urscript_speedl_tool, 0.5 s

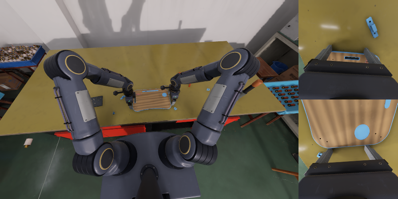R 181 705 431, 1 100 1, -9 0 100, 104. L -146 703 395, -1 100 -1, -9 1 100, 104. Base. Camera 719, 0 86 51, 100 0 0

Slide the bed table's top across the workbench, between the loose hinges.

speedl(in_tool([-0.005, -0.003, 0.000, 0.00, 0.00, 0.00]), a=5) # right
rq_move(14) # right
speedl(in_tool([0.008, 0.000, 0.002, 0.00, -0.01, 0.01]), a=5) # left
rq_move(14) # left
set_base([0.000, 0.000, 0.000])
